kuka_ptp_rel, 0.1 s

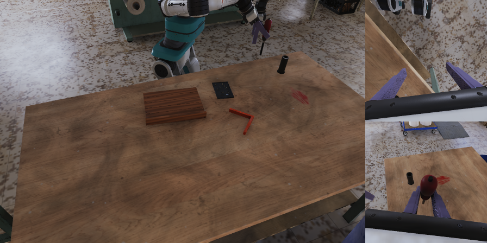R joints 114 39 -105 118 -113 61 -111, 542 -76 1059, 64 24 -73, 35 -94 0, 30. L joints 71 50 -74 108 79 -95 71, 439 225 882, 0 -1 -100, -26 97 -1, 118. Torso joints 358. Base. Camera 682 -1444 1693, -30 65 -70, 91 42 0

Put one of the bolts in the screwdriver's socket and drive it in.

R: PTP_REL {A1 0.09, A2 0.54, A3 -0.02, A4 0.26, A5 0.05, A6 0.25, A7 0.12}
R: GRIP(1.0)
L: PTP_REL {A1 0.07, A2 -0.50, A3 -0.05, A4 -0.28, A5 -0.09, A6 -0.11, A7 0.21}
SET_base({forward 0.0, left 0.0, turn_left -0.46})
